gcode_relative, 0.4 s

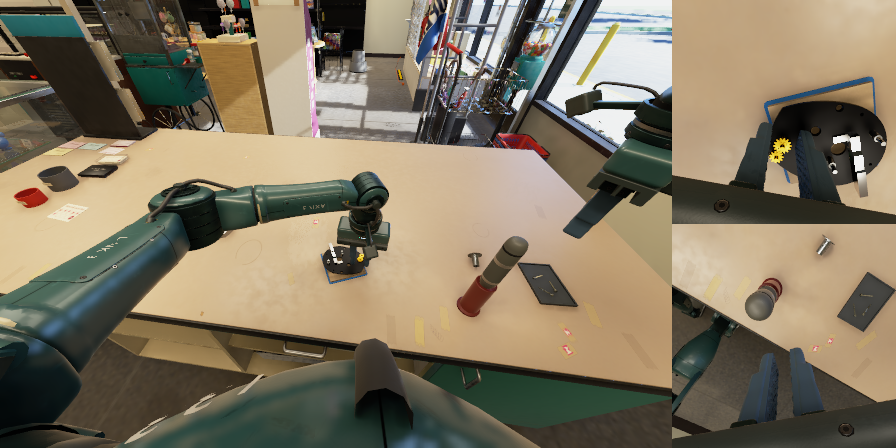R 392 -290 276, 0 0 -100, 71 -70 0, 13. L 484 2 28, 1 1 -100, 6 100 1, 23. Base. Camera 111 11 503, 72 10 -69, 14 -99 0

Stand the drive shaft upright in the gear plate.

T2 G91 G1 X0.4 Y0.1 Z17.8
